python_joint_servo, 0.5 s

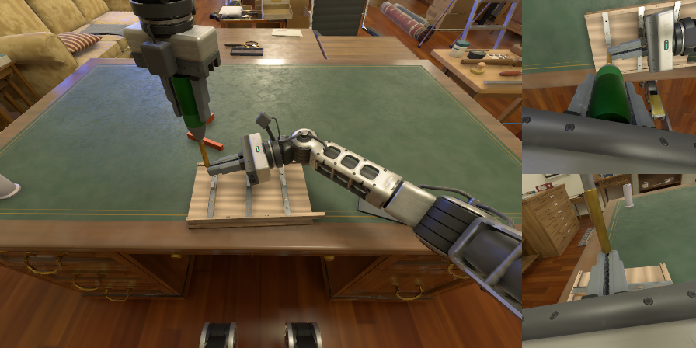R joints 46 18 -62 74 -53 54 -84, 438 106 104, -17 97 -16, 98 17 0, 4. L joints 108 33 -93 97 -73 96 46, 437 117 254, -2 0 -100, -31 -95 0, 37. Torso joints 357. Base. Head 0 50. Camera 117 0 466, 64 0 -77, 0 -100 0
right.servo_j([0.809, 0.308, -1.078, 1.299, -0.927, 0.936, -1.474])
right.gripper.move(0.004)
left.servo_j([1.884, 0.570, -1.618, 1.686, -1.281, 1.672, 0.805])
left.gripper.move(0.037)
torso.move(0.357)
base.move(0.000, 0.000, 0.000)
head.move(-0.002, 0.872)

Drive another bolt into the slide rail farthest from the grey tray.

right.servo_j([0.807, 0.329, -1.071, 1.312, -0.921, 0.947, -1.474])
right.gripper.move(0.016)
left.servo_j([1.885, 0.570, -1.618, 1.686, -1.280, 1.673, 0.806])
left.gripper.move(0.000)
